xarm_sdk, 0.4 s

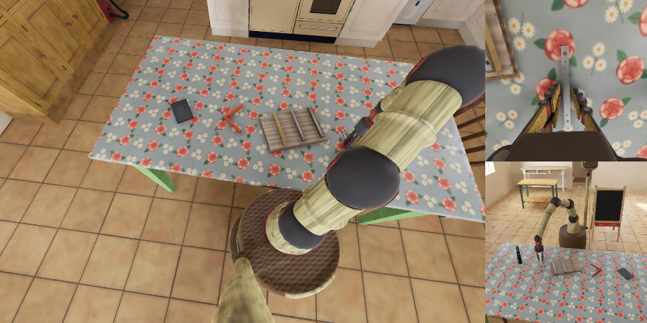R 305 -503 783, 0 -1 -100, -18 -98 1, 26. Base. Camera 31 166 1623, 38 -13 -91, -31 -95 0
arm.set_servo_cartesian([304.7, -502.8, 782.7, 179.5, -0.2, -10.4])
arm.set_gripper_position(169)
base.move(0.0, 0.0, 0.0)

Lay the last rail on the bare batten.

arm.set_servo_cartesian([304.9, -502.1, 780.4, 179.6, -0.2, -10.7])
base.move(-0.1, -0.1, 0.0)
